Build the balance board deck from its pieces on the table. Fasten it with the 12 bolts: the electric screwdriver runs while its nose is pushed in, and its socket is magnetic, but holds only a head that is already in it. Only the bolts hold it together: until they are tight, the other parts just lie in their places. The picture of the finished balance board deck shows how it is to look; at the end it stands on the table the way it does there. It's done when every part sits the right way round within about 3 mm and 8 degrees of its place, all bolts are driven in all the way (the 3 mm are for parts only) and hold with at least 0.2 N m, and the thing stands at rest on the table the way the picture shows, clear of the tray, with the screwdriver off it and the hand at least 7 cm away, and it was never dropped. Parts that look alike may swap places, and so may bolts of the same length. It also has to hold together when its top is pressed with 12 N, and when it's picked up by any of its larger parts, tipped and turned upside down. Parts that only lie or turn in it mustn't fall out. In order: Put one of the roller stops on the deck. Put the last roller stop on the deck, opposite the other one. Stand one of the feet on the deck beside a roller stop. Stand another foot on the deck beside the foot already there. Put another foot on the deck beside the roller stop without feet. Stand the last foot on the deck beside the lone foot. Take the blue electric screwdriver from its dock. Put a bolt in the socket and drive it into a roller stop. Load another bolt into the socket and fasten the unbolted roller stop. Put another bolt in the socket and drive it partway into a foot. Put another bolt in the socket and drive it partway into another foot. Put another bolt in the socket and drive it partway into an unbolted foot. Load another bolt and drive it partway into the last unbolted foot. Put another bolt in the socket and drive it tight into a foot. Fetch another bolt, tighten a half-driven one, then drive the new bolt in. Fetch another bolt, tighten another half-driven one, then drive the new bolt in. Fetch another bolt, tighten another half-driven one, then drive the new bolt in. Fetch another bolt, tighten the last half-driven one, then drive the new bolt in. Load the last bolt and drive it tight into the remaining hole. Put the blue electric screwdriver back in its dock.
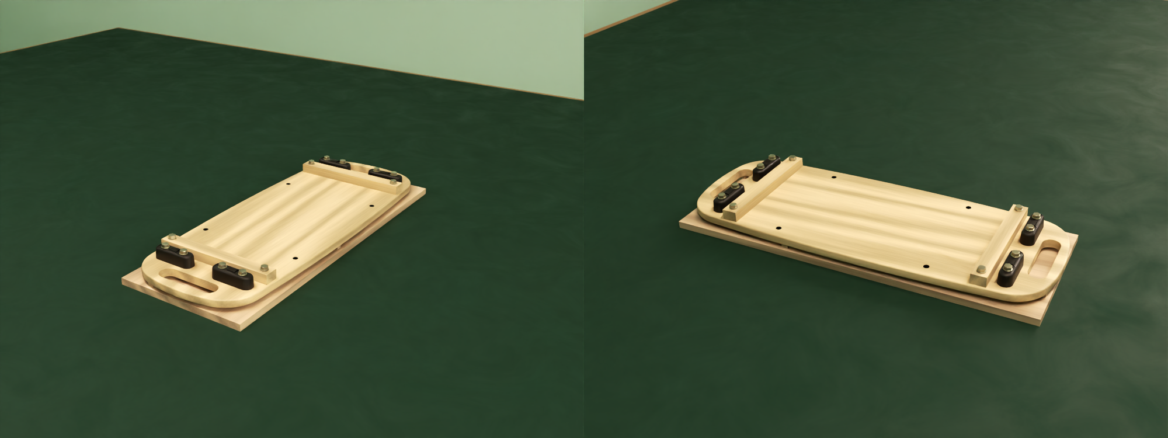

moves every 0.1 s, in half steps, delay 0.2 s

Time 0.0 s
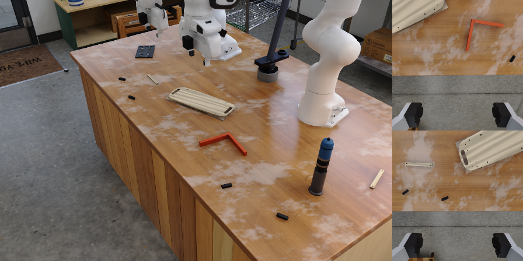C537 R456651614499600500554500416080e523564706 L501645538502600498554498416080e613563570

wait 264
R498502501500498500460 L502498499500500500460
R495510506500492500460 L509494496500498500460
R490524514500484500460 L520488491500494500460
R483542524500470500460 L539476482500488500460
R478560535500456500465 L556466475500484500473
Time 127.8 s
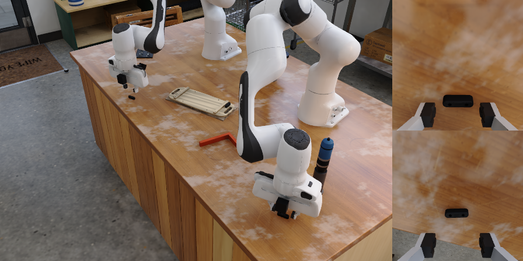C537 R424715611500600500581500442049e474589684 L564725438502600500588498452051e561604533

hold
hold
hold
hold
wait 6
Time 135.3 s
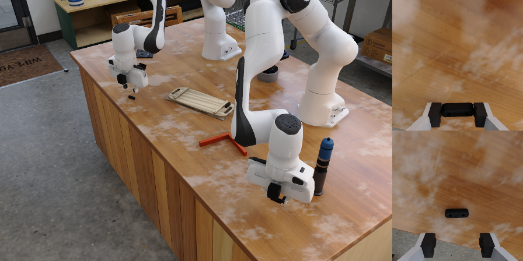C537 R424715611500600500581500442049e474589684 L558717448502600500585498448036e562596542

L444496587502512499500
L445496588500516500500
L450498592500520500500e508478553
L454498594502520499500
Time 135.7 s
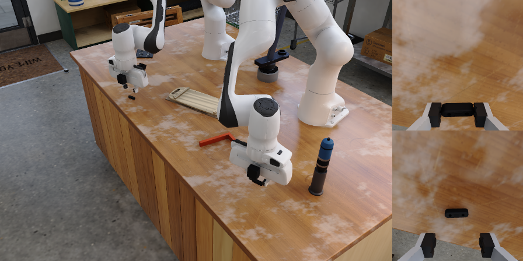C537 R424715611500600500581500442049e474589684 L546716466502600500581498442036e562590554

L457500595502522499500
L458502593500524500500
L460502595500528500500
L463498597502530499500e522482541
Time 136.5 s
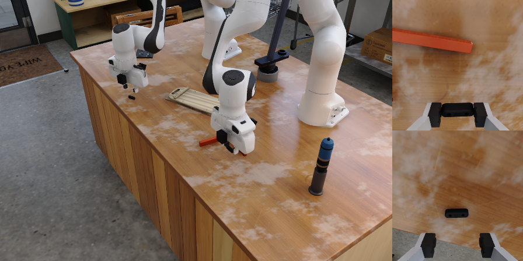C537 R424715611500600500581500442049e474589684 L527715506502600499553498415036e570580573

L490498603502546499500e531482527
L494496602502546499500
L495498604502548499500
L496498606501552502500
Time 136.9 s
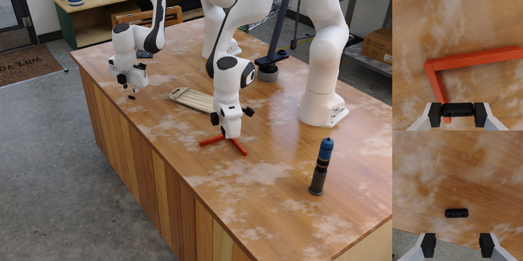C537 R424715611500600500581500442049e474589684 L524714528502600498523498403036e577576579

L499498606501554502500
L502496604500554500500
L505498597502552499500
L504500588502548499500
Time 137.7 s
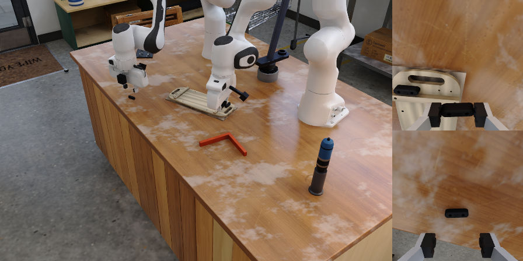C537 R424715611500600500581500442049e474589684 L524714570501600497450498413036e588571585

L500522503502502499500
L498514501
L500508500
hold
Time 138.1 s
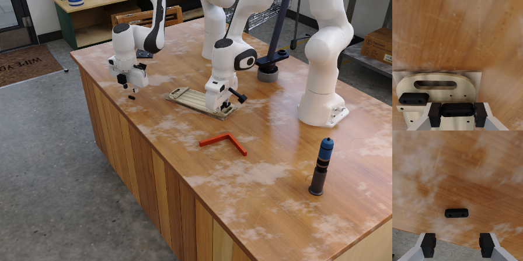C537 R424715611499600500581500442049e474589684 L524719575500600498444499417036e583574589

L500500500
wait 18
L500502500
L500506500
L498508501
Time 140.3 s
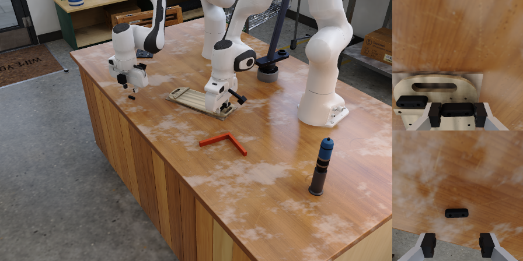C537 R424715611500600500581500442049e474589684 L524720575500600498444499417036e582575589

L498510501
L500512500
L500510500
L499506498
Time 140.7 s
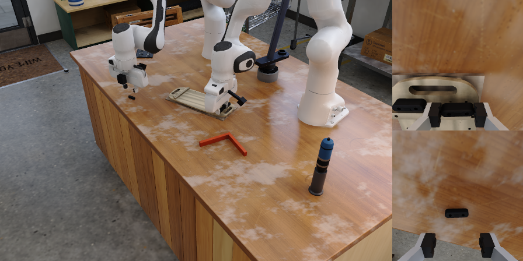C537 R424715611500600500581500442049e474589684 L524722575500600498444499417036e580576590

L499504498
hold
hold
hold
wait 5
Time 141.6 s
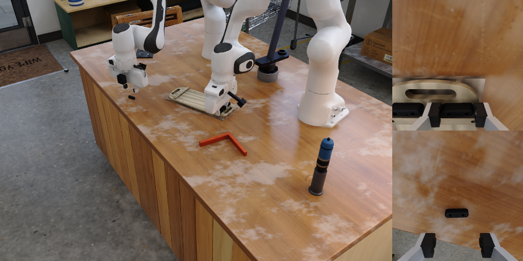C537 R424715611500600500581500442049e474589684 L523723575500600498444499417036e579577590

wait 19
L501504502500500500514
L501504502500500500508
hold
L499500498
hold
hold
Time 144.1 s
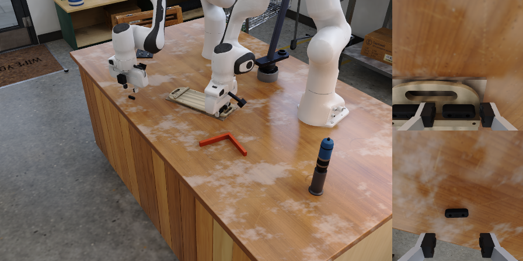C537 R424715611500600500581500442049e474589684 L523724575500600498444498417050e579577590

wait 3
L500498500
L500494500
L499488498
L499480498
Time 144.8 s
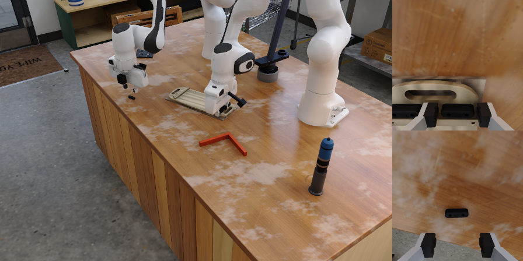C537 R424715611500600500581500442049e474589684 L523723575500600498444499417044e579577590

L499468491500498500500
L499458481500498500518
L499454461500498500500
L499456444500496500500
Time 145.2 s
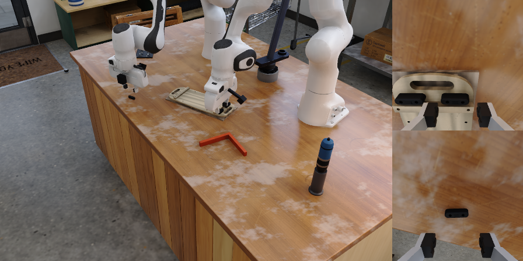C537 R424715611500600500581500442049e474589684 L523718573500600498444498417044e583574589

L497462424499494498500
L494466409500494500500e518488463
L494468401500494500500
L497468402500494500500
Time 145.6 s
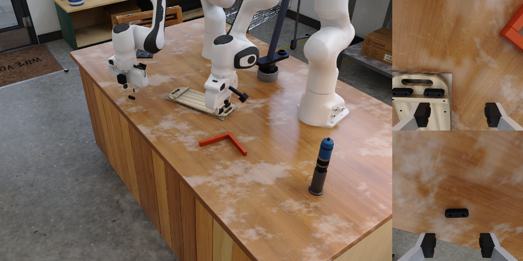C537 R424715611500600500581500442049e474589684 L523709560500600498447498415062e590569580

L501468404500492500500
L504468406500490500500
L509466405499488498500
L518464404499486498500
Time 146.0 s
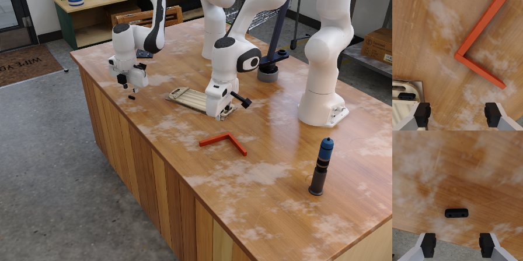C537 R424715611500600500581500442049e474589684 L523702539500600499451499413062e594567572

L523462405498484501500
L527462407498484501500
L531462409500482500500
L537462410500480500500
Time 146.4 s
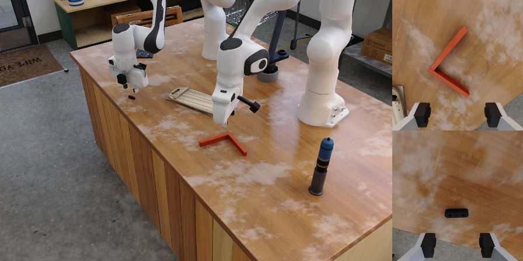C537 R424715611500600500581500442049e474589684 L527694518500600498460498408062e601565563

L546464416500478500500e557498459
L553464423499476498500
L562466429499472498500
L566464434500470500500
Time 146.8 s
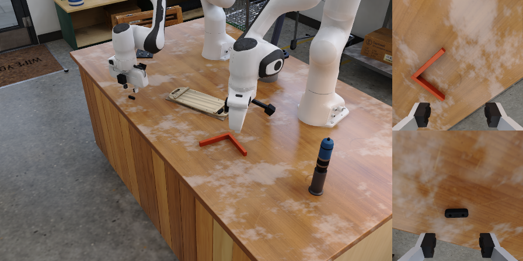C537 R424715611500600500581500442049e474589684 L536686499501600498475499403062e612564554

L571462437500470500500
L573460441499470498500
L575462444499468498500
L577464450500468500500e565510508
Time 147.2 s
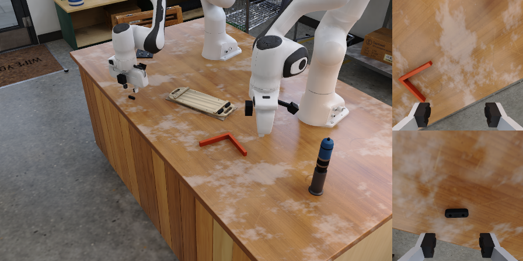C537 R424715611500600500581500442049e474589684 L551678485501600498497498400062e628565550

L582466457500466500500
L587468460502466499500
L591468462502466499500
L591470462500466500500
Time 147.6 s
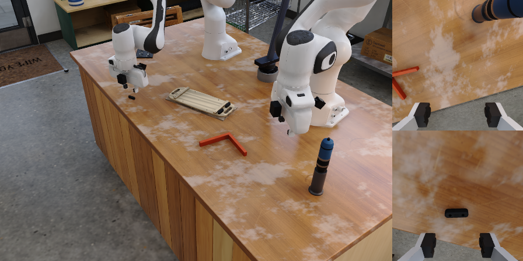C537 R424715611500600500581500442049e474589684 L568670475501600498522498403062e642567552

L585474464499468498500
L576478468500472497500e524506520
L560488477502478499500
L543500484500484500500
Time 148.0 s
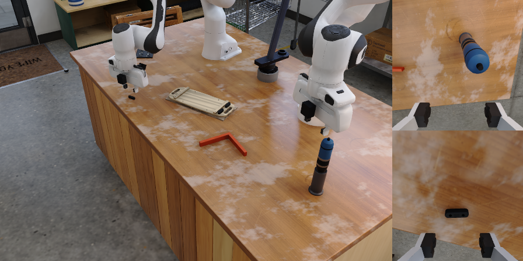C537 R424715611500600500581500442049e474589684 L587664467502600498545498411062e651569558

L521510492499492498500
L509512496
L500510500
hold
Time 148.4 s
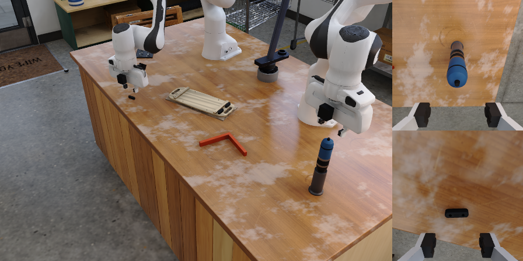C537 R424715611500600500581500442049e474589684 L595664464502600499554498416062e653570560

L497500500500500500500
hold
L500500500
hold
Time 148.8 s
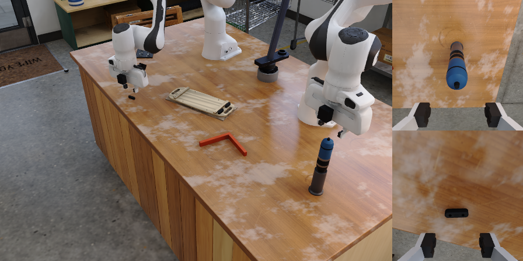C537 R424715611500600500581500442049e474589684 L595665464502600499554498416062e653569560

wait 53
R500508500
R501518502500498500500
R502532506500496500500
R500538507500494500500
R502538506
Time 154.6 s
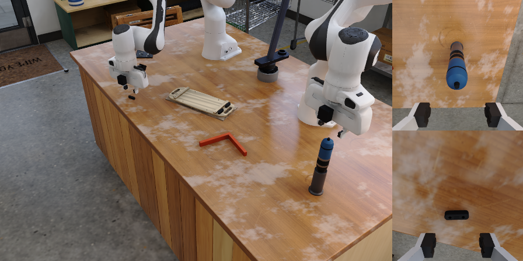C537 R424717611500600500582500442049e474590684 L595665464502600499554498416062e653569560

R498528501
R500518500
R500510500
R502504499
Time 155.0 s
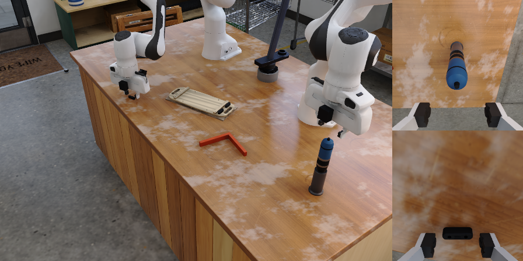C537 R425725612500600500583500444049e471594682 L595665464502600499554498416062e653569560

hold
R500500500498500501460
R500500500498500501460
R500500500500500500460
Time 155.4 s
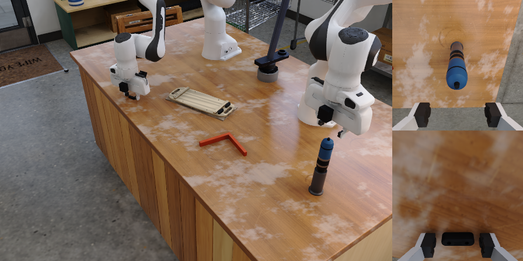C537 R425726612500600500583500444049e471595681 L595665464502600499554498416062e653569560

R500500500500500500461
hold
hold
hold
hold
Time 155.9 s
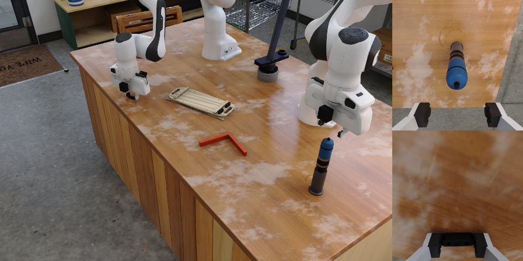C537 R425726612499600499583500444036e471595681 L595665464502600499554498416062e653569560

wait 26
R500492500
R501482502
R506470501501498502500
R514464500502494499500
R531460495502484499500
R549464497500474500500
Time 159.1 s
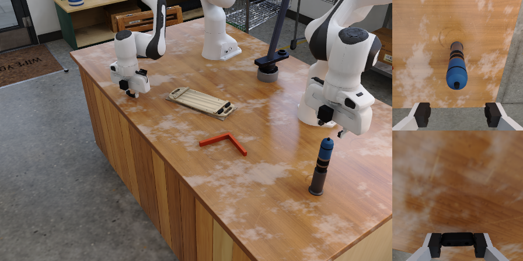C537 R425723612499600499583501445036e472593682 L595665464502600499554498416062e653569560

R571474493500462500500
R586484493500450500500
R590490492502438499500
R586492493502432499500
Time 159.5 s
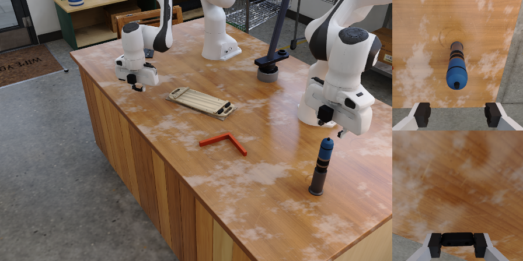C537 R435715612499600499592501461036e478586685 L595665464502600499554498416062e653569560

R575494496502430499500
R568494496499428498500
R559494497499428498500
R558496498502430499500
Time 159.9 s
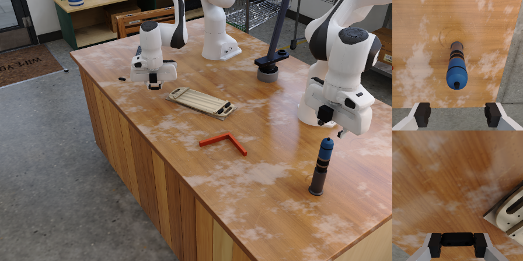C537 R454713611499600500599501511036e483582687 L595665464502600499554498416062e653569560

R552498497502432499500
R547502496499438498500e493500507
R536510499499450498500
R526518499500464500500
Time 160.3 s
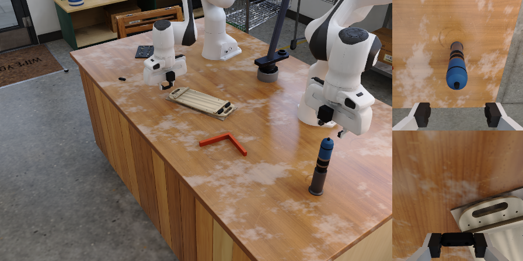C537 R466712610499600499580501561036e484580688 L595665464502600499554498416062e653569560

R513524498500478500500
R506526501
R500520500499498498500
R502514499
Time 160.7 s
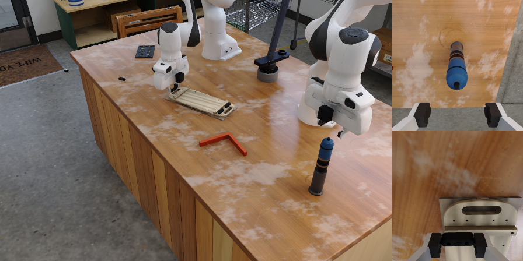C537 R472716610500600499558501581036e482582688 L595665464502600499554498416062e653569560

hold
R500502500
hold
hold
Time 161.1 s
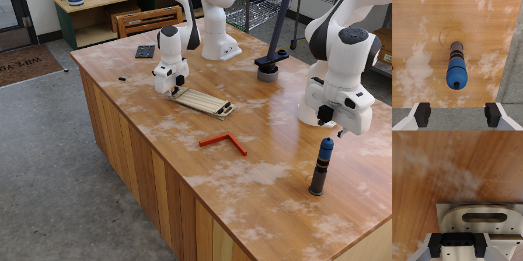C537 R472719610501600498558501582036e480584686 L595665464502600499554498416062e653569560

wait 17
R503502500
R504504502
R505508504501500502500
R504512502
R503512500
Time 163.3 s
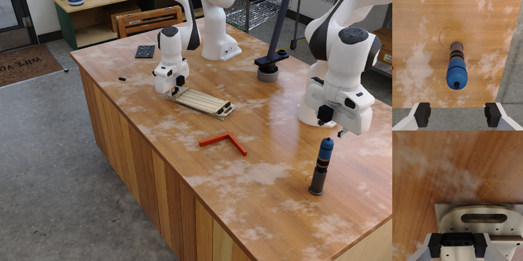C537 R473719610500600499558501582036e480584686 L595665464502600499554498416062e653569560

R498510501
R499506498
R500504500
hold
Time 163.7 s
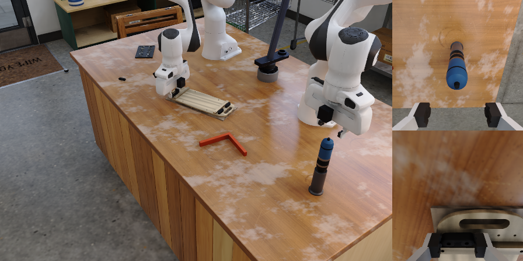C537 R473722611500600499558501582036e480585684 L595665464502600499554498416062e653569560

hold
R500502500
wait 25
R500502500500502500514
R500502500500502500508
R500502500500500500500
hold
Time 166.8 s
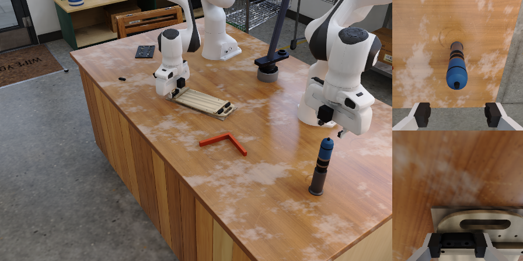C537 R473722610500600499558501581036e480585684 L595665464502600499554498416062e653569560

R500500500
hold
hold
R500500500500500500504
hold
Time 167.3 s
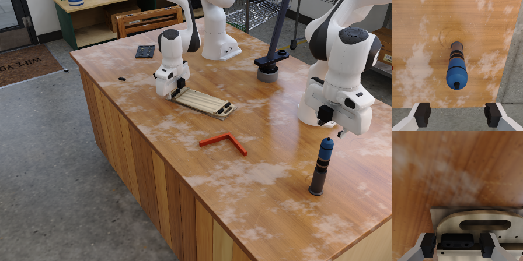C537 R473722611500600499558501581050e480585684 L595665464502600499554498416062e653569560

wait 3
R500498500
R500496500
R500490500
R500482500
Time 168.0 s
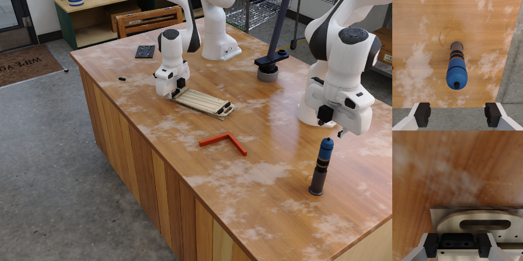C537 R473722611500600499558501581044e480585684 L595665464502600499554498416062e653569560

R494472502500502500506
R480464507500508500500
R461462511500518500500
R441468517500528500500
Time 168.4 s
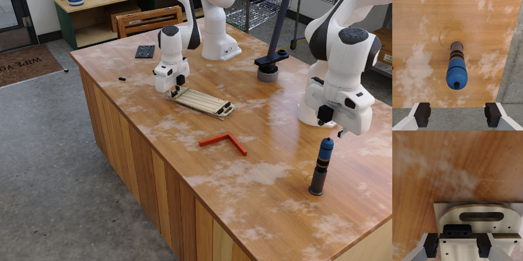C537 R472718611500600499559501581045e481583686 L595665464502600499554498416062e653569560

R423480526502538499500
R409490530499544498500
R402496535500548500500
R402498542500550500500
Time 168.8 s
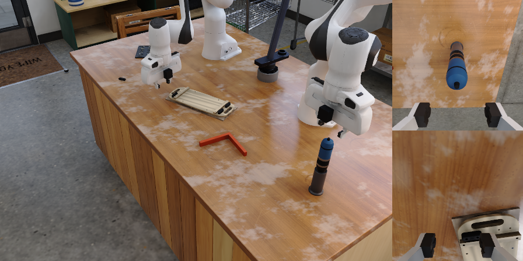C537 R458712615500600499576501565050e482579692 L595665464502600499554498416062e653569560

R404496548500550500500
R406496557500552500500
R412496563501552502500
R418496568501550502500
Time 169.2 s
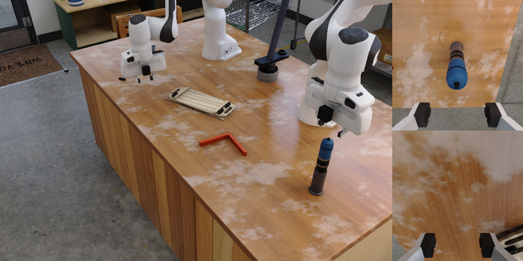C537 R438711624500600499595500532050e478580696 L595665464502600499554498416062e653569560

R424494573500548500500
R428494578500550500500
R435498578501548502500
R445504571501540502500
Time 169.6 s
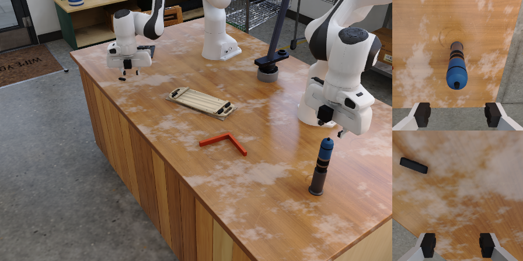C537 R420710639500600499600500494050e476580701 L595665464502600499554498416062e653569560

R456512558500532500500
R469520539500522500500
R483524522501512502500
R491520509
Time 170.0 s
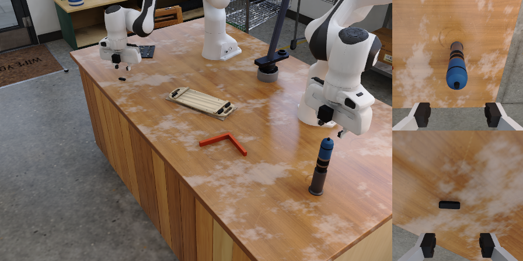C537 R409711653500600499594500466050e474580705 L595665464502600499554498416062e653569560

R498514501
R500506500
hold
hold
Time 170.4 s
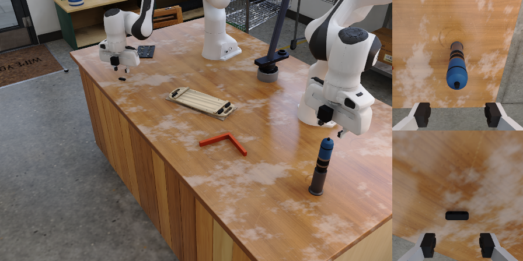C537 R407715655499600500593501463050e471583704 L595665464502600499554498416062e653569560

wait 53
R500508500496500501500
R497518500488500504500
R498532501485502506500
R499540498481502508500
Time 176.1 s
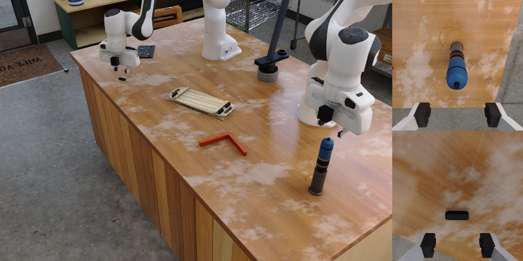C537 R407716655498600497593501463050e471583704 L595665464502600499554498416062e653569560

R500540497485500506500
R500530500490500503500
R499518498
R500510500
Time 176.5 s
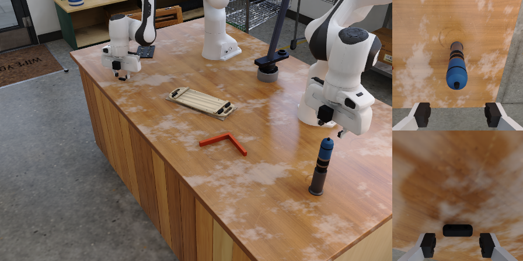C537 R407724654494599486593500462050e465588706 L595665464502600499554498416062e653569560

R500506500
hold
R500502500
R500500500500500500488
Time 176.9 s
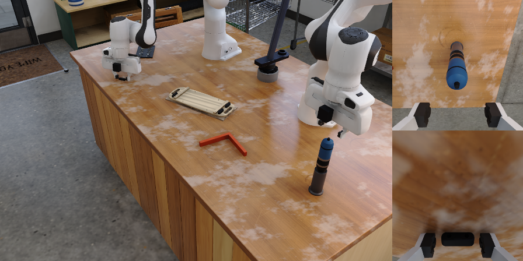C537 R407726654494599485593500462050e463590706 L595665464502600499554498416062e653569560

hold
hold
R500500500
R500500500500500500462
hold
